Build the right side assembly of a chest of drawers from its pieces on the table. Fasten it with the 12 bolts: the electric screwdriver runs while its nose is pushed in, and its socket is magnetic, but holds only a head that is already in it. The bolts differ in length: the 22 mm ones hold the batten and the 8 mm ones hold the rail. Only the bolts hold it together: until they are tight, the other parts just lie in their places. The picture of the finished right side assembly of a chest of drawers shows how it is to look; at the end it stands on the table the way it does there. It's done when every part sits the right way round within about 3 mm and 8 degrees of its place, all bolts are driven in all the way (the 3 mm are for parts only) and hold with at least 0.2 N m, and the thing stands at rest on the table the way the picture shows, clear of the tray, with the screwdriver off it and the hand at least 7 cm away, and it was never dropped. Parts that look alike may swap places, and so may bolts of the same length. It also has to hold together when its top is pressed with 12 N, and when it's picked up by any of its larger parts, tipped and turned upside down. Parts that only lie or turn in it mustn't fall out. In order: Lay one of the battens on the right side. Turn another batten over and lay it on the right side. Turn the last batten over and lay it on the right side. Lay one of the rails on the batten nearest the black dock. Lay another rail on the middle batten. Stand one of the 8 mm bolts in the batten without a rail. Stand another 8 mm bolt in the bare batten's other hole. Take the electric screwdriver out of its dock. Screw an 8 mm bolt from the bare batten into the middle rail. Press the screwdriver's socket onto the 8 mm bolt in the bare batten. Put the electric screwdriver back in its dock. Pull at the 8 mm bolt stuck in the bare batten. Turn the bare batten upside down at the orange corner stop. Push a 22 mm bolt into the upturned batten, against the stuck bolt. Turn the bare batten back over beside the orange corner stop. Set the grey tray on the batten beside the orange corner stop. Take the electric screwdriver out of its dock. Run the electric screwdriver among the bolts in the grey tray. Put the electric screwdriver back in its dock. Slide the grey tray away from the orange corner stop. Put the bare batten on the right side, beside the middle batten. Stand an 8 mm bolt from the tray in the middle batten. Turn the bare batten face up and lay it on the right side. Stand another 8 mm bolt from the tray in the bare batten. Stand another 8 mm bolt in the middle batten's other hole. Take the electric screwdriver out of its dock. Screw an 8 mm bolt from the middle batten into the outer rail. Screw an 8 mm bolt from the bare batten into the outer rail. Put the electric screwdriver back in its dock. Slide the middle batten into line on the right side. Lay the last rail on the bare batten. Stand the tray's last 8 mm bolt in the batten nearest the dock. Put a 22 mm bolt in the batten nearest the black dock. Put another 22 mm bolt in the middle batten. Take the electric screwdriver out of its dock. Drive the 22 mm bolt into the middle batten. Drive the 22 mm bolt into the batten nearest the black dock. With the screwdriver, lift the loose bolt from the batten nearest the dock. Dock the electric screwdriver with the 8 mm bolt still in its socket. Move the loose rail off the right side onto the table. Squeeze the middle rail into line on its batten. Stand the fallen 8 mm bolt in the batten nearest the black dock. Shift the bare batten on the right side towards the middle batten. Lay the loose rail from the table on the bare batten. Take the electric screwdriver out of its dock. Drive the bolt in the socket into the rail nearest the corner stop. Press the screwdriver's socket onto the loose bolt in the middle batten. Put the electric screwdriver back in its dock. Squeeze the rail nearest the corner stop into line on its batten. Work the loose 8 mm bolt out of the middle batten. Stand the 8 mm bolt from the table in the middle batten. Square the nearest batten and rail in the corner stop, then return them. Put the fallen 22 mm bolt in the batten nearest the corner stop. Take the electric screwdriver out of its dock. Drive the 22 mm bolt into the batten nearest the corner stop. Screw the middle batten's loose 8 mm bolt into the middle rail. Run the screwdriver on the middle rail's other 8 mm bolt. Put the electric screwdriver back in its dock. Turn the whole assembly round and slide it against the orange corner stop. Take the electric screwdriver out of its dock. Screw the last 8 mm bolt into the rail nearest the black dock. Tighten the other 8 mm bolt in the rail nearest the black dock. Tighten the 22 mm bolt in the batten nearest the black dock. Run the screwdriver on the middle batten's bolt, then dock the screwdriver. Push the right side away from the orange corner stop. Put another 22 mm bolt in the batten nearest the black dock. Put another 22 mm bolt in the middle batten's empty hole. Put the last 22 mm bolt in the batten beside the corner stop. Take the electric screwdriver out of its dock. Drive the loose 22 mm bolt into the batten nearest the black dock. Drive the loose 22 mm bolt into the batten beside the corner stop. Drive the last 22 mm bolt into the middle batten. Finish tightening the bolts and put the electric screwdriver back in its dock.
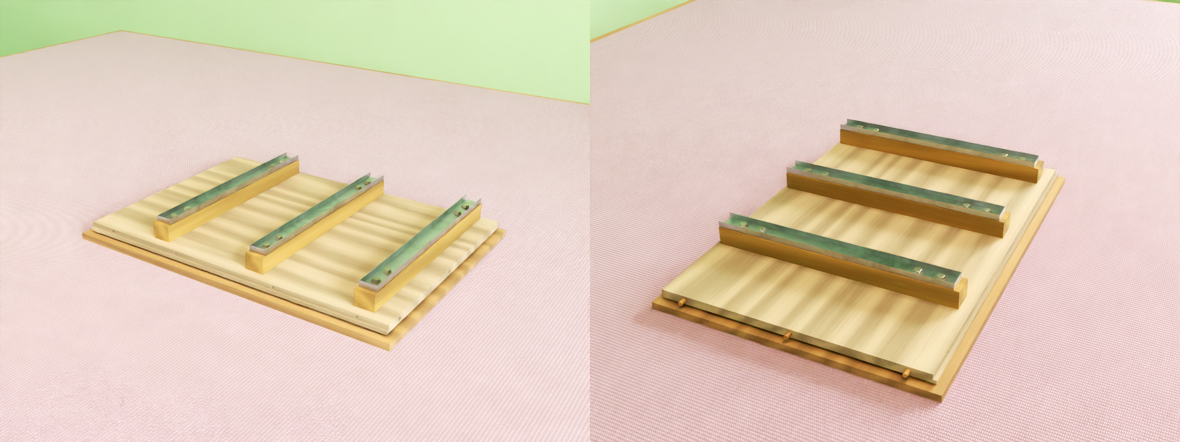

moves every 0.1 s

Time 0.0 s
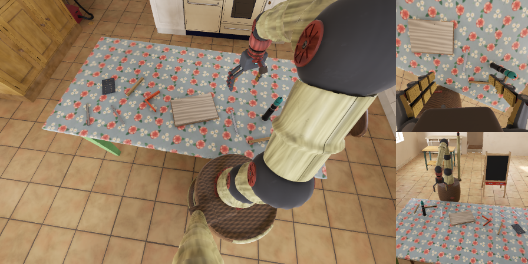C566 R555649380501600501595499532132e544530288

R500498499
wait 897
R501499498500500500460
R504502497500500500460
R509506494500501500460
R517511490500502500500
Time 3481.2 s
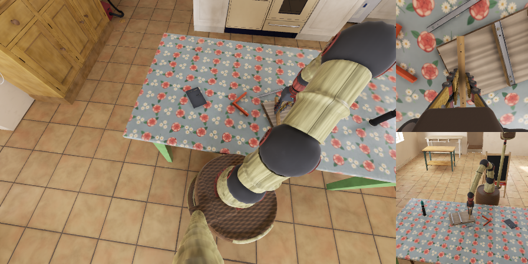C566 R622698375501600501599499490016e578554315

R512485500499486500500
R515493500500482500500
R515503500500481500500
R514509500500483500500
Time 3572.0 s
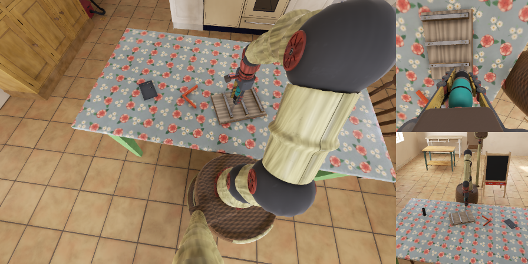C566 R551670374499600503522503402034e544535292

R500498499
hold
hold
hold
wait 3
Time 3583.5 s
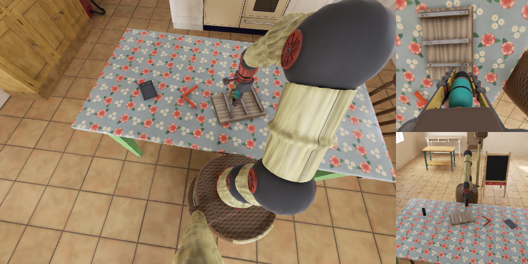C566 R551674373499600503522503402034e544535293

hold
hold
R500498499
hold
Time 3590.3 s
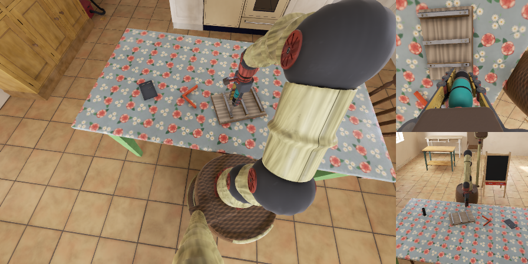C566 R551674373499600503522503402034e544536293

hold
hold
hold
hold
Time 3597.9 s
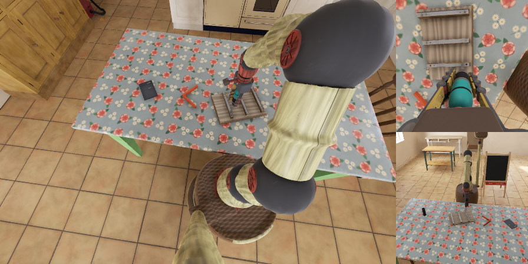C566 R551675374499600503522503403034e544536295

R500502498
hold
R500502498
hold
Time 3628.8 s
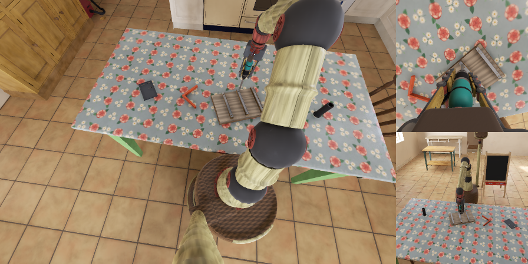C566 R568668415498600501592502462033e553548324

R498498499500473500500
R498498500500473500500
R499498500500472500500
R499497499500472499500
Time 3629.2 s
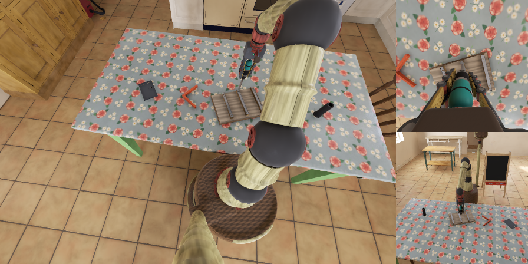C566 R568669416498600500600502502033e553549325

R498497499500472499500
R498498500501473500500
R499499500501475500500
R499501499500480500500
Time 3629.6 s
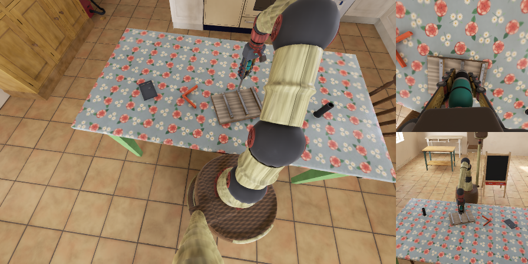C566 R567669416499600500592501540033e552549325

R499503499500484500500
R499504499500490500500
R499503499500495500500
R499501499500498500500
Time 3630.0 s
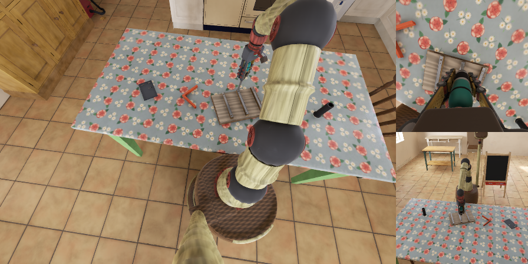C566 R566672417499600499586501552033e552551327

R499499499
hold
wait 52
R500498498
R501498497
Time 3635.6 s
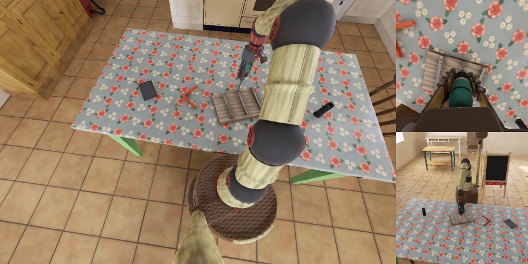C566 R567672416499600499586502552033e552551327

R502499496
R503499495
R502500495
R501500496
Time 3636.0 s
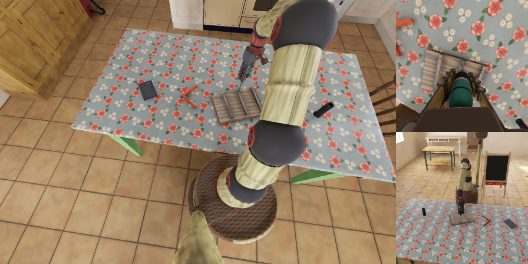C566 R568673415499600499586502552033e553551326

R500500498
R500500499
R499500499
R499500498
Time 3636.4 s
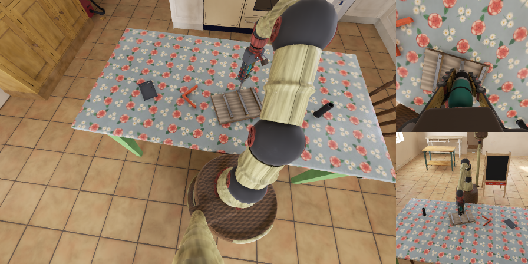C566 R568674415499600499586502552033e553551327

R499497498
hold
hold
hold
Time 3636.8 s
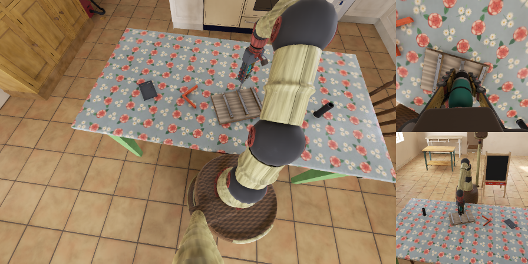C566 R568674415499600499586502552033e553551327

hold
hold
hold
hold
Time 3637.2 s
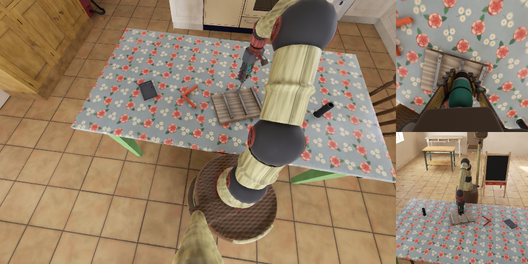C566 R568674415499600499586502552033e553551327

hold
hold
hold
hold
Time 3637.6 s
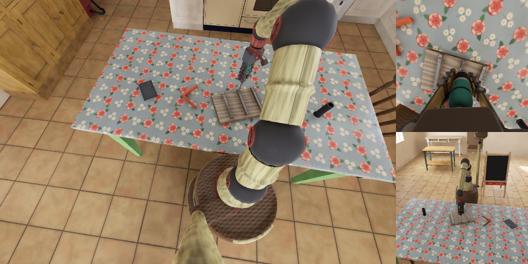C566 R568674415499600499586501552033e553551327

hold
R500497499
hold
hold
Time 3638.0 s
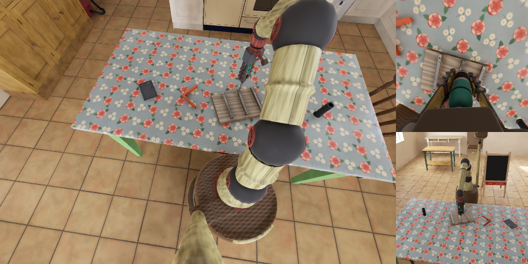C566 R568674415499600499586502552033e553551327

hold
hold
hold
hold
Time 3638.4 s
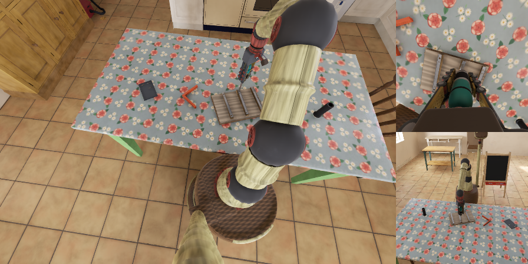C566 R568674415499600499586501552033e553551327

hold
hold
hold
hold
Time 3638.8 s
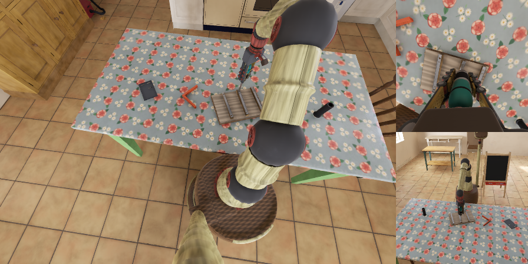C566 R568674415499600499586501552033e553551327

hold
hold
hold
hold
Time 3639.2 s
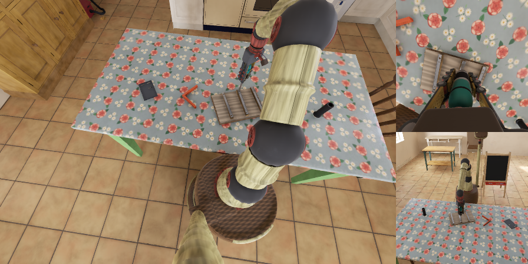C566 R568674415499600499586501552033e553551327

R499497499
hold
R498497499
hold
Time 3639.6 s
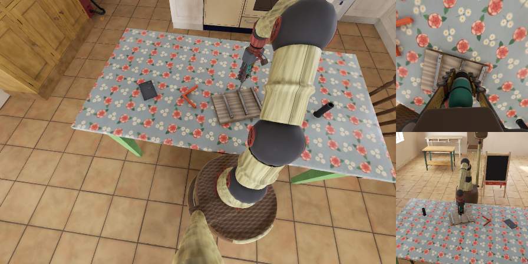C566 R568674415499600499586501552034e553551327

R499496498
R499496499
hold
R499497499
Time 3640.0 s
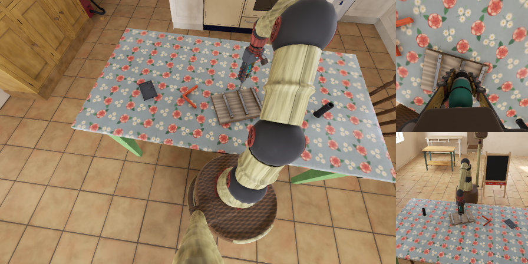C566 R568674415499600499586501552034e553551327

R498498498
R498499498
R499500499
R499500499
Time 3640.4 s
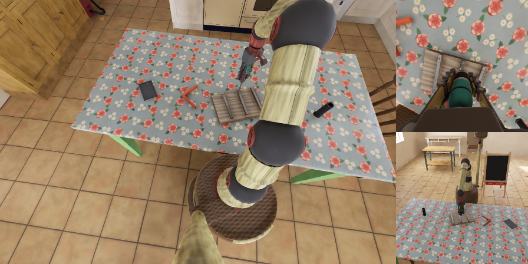C566 R567674415500600499586501552034e552551327

R499497499
hold
hold
hold
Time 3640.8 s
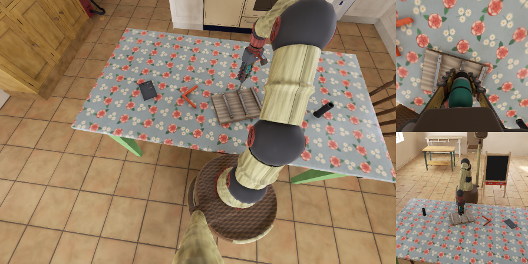C566 R567674415499600499586501552034e552551327

hold
hold
hold
hold
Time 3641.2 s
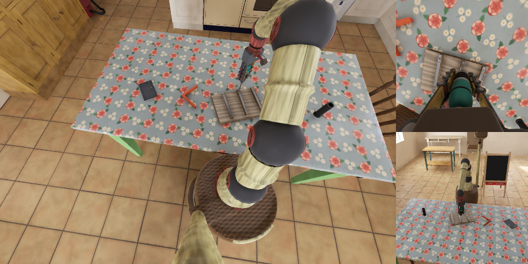C566 R567674415499600499586501552034e552551327

hold
hold
hold
hold
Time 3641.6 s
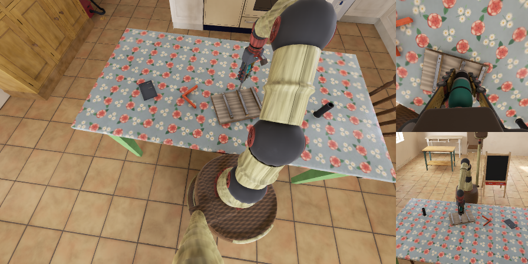C566 R567674415499600499586501552034e552551327

hold
hold
hold
hold
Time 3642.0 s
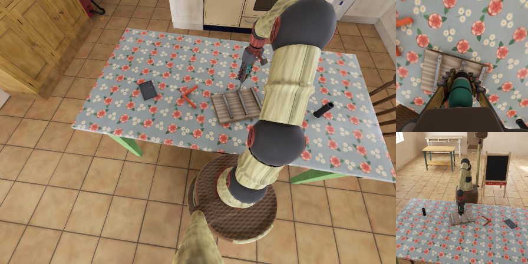C566 R567674415499600499586501552034e552551327

hold
hold
hold
hold
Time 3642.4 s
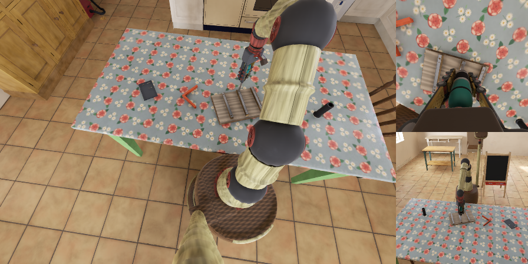C566 R567674415499600499586501552034e552551327

hold
hold
hold
hold
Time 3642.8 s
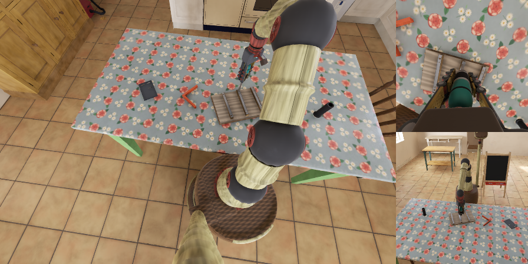C566 R567674415499600499586501552034e552551327

hold
hold
hold
hold
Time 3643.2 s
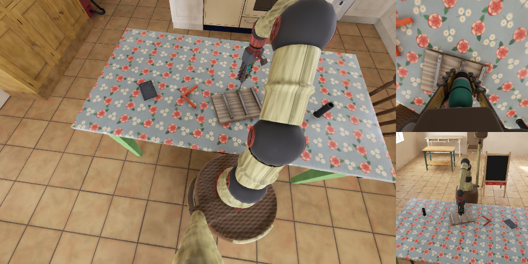C566 R567674415499600499586501552034e552551327

hold
hold
hold
R499497498
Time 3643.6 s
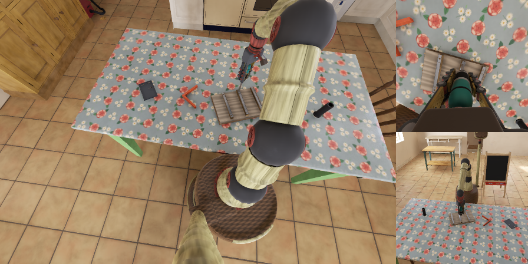C566 R567674415499600499586501552034e552551327

R499496498
R499497499
R499498499
hold
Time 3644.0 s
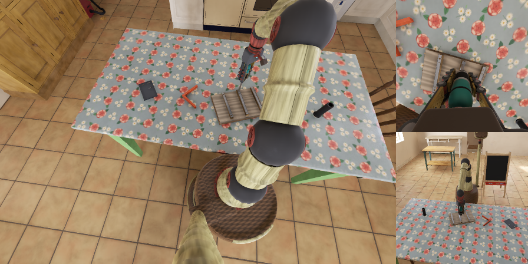C566 R567674415499600499586501552034e552551327

hold
hold
hold
hold
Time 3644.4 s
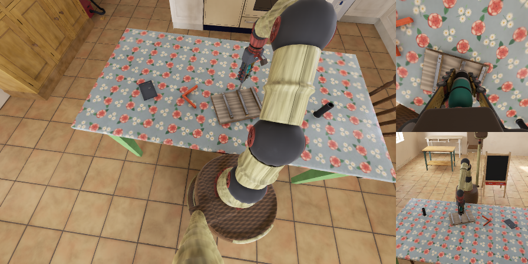C566 R567674415499600499586501552034e552551327

hold
hold
hold
hold
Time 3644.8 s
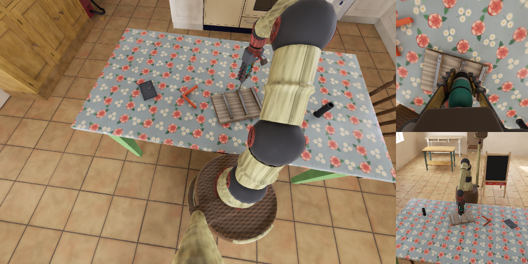C566 R567674415499600499586501552034e552551327

hold
hold
hold
hold
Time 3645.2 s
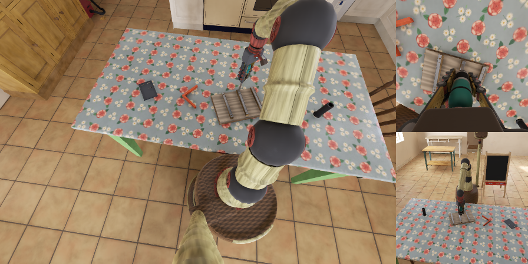C566 R567674415499600499586501552034e552551327

hold
hold
hold
hold
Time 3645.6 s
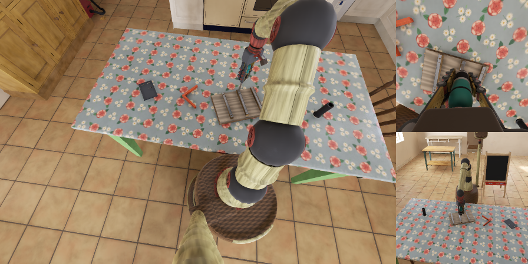C566 R567674415499600499586501552034e552551327

hold
hold
hold
hold
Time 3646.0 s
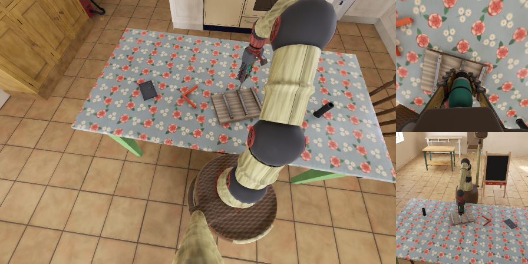C566 R567674415499600499586501552034e552551327

hold
hold
hold
hold
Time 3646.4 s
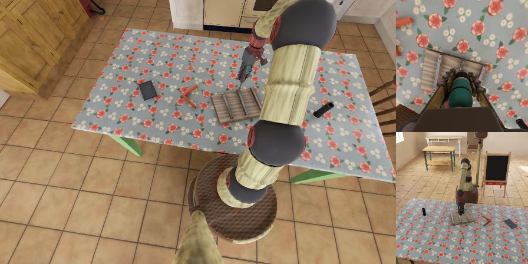C566 R567674415499600499586501552034e552551327

hold
hold
hold
R499497498
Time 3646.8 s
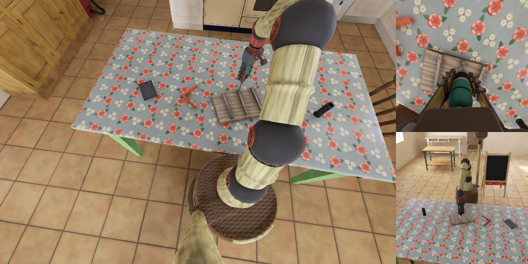C566 R567674415499600499586501552034e552551327

hold
R499496498
R499495499
hold
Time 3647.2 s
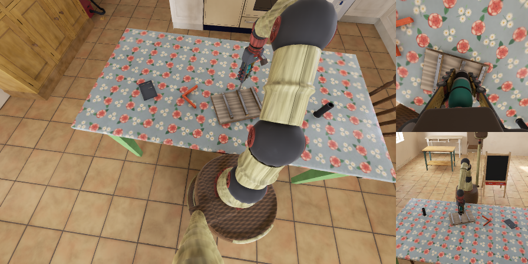C566 R567674415499600499586501552034e552551326

hold
hold
R500498498
R500499498
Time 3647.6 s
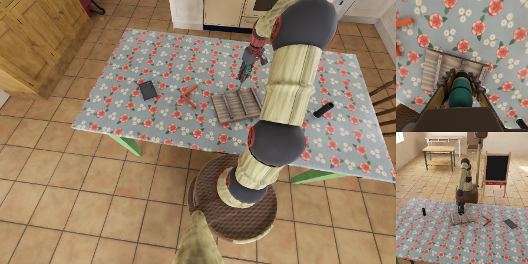C566 R567674415499600499586502552034e553551326

hold
R499497499
hold
hold
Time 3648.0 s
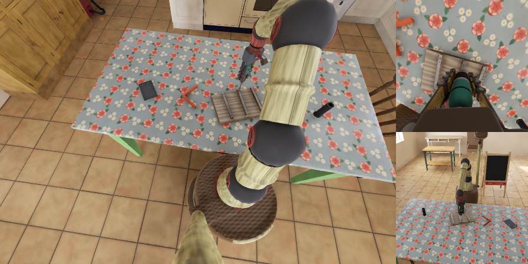C566 R567674415499600499586502552034e553551326

hold
hold
hold
hold
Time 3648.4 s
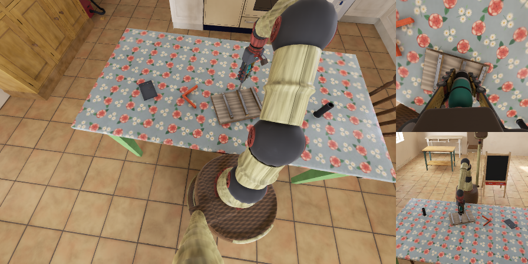C566 R567674415499600499586502552034e553551326

hold
hold
hold
hold
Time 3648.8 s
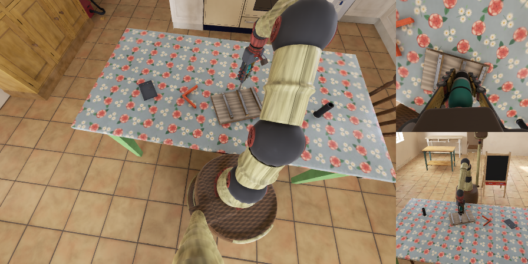C566 R567674415499600499586502552034e553551326

hold
hold
hold
hold
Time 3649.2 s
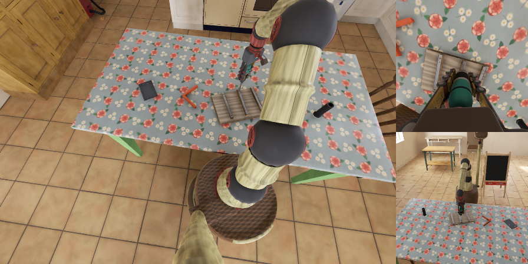C566 R567674415499600499586502552034e553551326

hold
hold
hold
hold
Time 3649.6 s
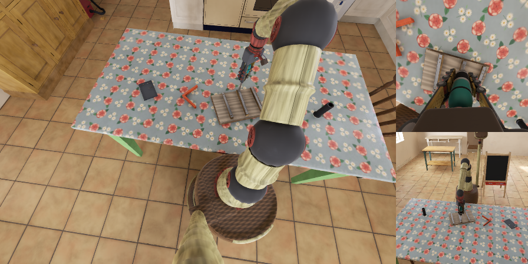C566 R567674415499600499586502552034e553551326

hold
hold
hold
hold
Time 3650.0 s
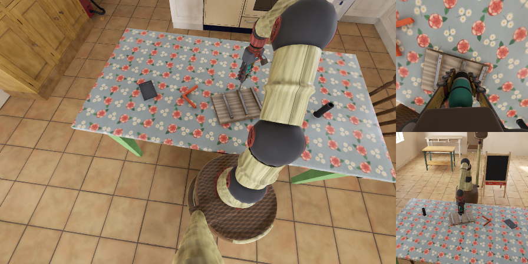C566 R567674415499600499586502552034e553551326

hold
hold
hold
hold
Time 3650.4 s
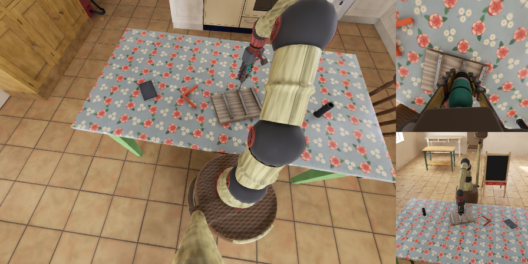C566 R567674415499600499586502552034e553551326

hold
hold
R499496498
hold
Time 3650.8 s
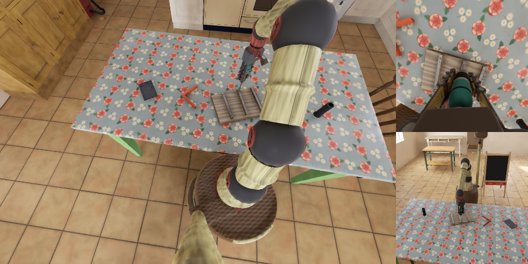C566 R567673415499600499586502552034e553551326

R500496499
hold
hold
hold
